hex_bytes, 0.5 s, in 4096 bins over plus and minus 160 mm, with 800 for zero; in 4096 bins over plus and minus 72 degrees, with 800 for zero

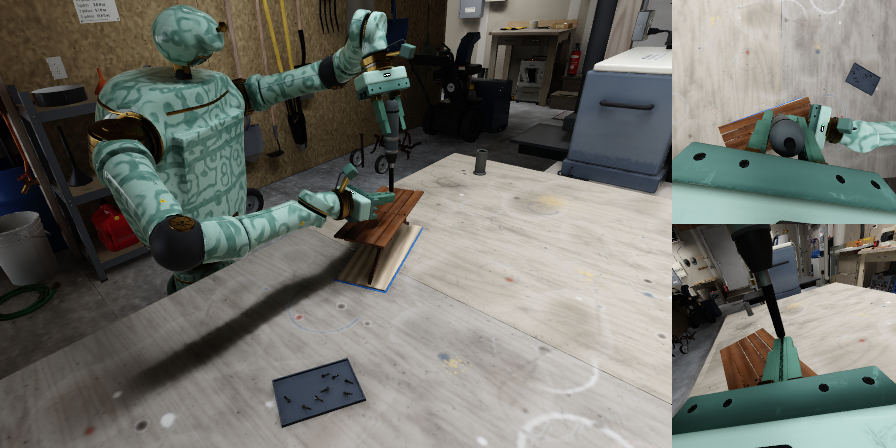R 100 412 865, 84 17 52, 53 -1 -85, 2. L 111 242 866, 22 91 -35, -85 0 -53, 31. Base. Camera 601, -3 48 87, 100 6 0

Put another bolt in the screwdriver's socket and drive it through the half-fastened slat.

800800800800800800FFF7F7803821800800800FFF800800800
